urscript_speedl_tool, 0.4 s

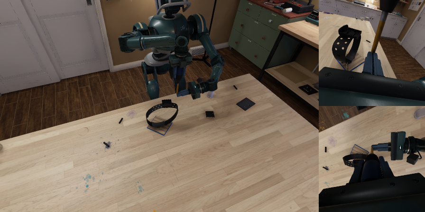R 109 614 828, -1 100 1, 97 1 26, 38. L 119 761 828, -96 23 -15, -16 0 99, 1. Base. Camera 1691, 0 72 69, 100 0 0

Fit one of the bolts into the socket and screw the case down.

speedl(in_tool([0.002, 0.000, 0.001, -0.02, 0.00, -0.22]), a=5) # right
rq_move(191) # right
speedl(in_tool([0.000, 0.000, 0.000, 0.00, 0.00, 0.00]), a=5) # left
rq_move(247) # left
set_base([0.000, 0.000, 0.000])
